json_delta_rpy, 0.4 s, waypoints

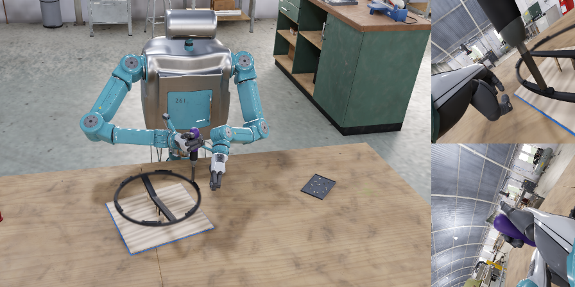R 560 -13 300, 23 90 38, 97 -24 -4, 0, tips 63 97 78, 21 32 81, 5 28 66. L 607 -2 93, 33 -21 -92, -93 11 -35, 3, tips 18 -34 106, 18 -61 108, 6 -44 74. Base. Camera 1866 -349 1093, -82 23 -52, 24 97 5

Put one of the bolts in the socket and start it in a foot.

{"right": {"position": {"x": 0.3, "y": 0.3, "z": -2.0}, "rotation": {"roll": -0.3, "pitch": 0.1, "yaw": 0.0}, "thumb": {"thumb_x": 0.9, "thumb_y": -1.6, "thumb_z": 1.7}, "index": {"index_x": 0.9, "index_y": 0.4, "index_z": -12.0}, "middle": {"middle_x": 0.2, "middle_y": 5.0, "middle_z": -9.0}}, "left": {"position": {"x": -0.3, "y": 0.2, "z": 0.3}, "grip": 0.04, "thumb": {"thumb_x": 0.0, "thumb_y": 0.2, "thumb_z": 0.0}, "index": {"index_x": -0.2, "index_y": 0.1, "index_z": -0.3}, "middle": {"middle_x": -0.1, "middle_y": -0.1, "middle_z": 0.2}}}
